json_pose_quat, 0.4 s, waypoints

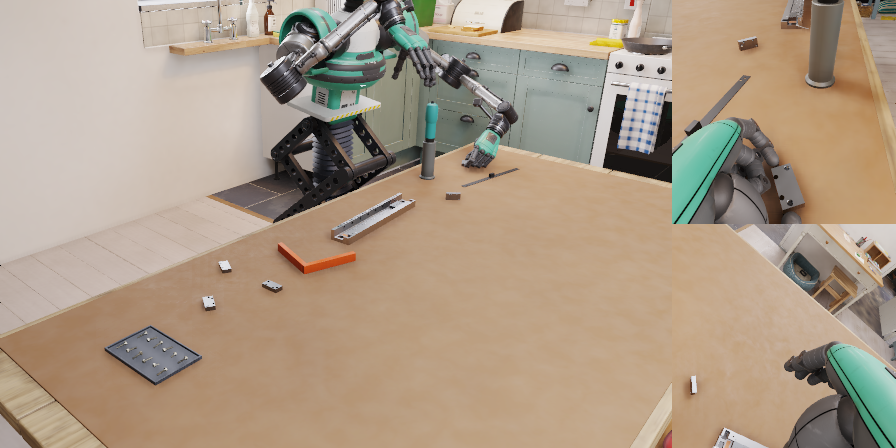R 446 -221 337, 0 0 -100, 100 0 0, 96, tips 15 -12 123, 21 106 124, 4 106 125, -13 107 122, -28 104 102. L 412 153 -1, -48 -25 -84, -47 88 0, 29, tips 16 -17 107, 16 -77 107, 6 -43 75, -10 -40 66, -21 -39 60. Base. Camera 1394 -1600 658, -60 69 -41, 75 66 1
{"right": {"position": [0.446, -0.221, 0.337], "rotation": [0.002, 0.708, 0.706, 0.000], "gripper": 0.096, "thumb": [0.015, -0.012, 0.123], "index": [0.021, 0.106, 0.124], "middle": [0.004, 0.106, 0.125], "ring": [-0.013, 0.107, 0.122], "little": [-0.028, 0.104, 0.102]}, "left": {"position": [0.412, 0.153, -0.001], "rotation": [0.275, 0.233, -0.930, 0.067], "gripper": 0.029, "thumb": [0.016, -0.017, 0.107], "index": [0.016, -0.077, 0.107], "middle": [0.006, -0.043, 0.075], "ring": [-0.010, -0.040, 0.066], "little": [-0.021, -0.039, 0.060]}, "base": [0.000, 0.000, 0.000]}

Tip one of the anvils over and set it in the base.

{"left": {"position": [0.412, 0.153, -0.002], "rotation": [0.275, 0.233, -0.930, 0.068], "gripper": 0.022, "thumb": [0.017, -0.022, 0.107], "index": [0.016, -0.072, 0.107], "middle": [0.006, -0.043, 0.074], "ring": [-0.009, -0.040, 0.066]}}
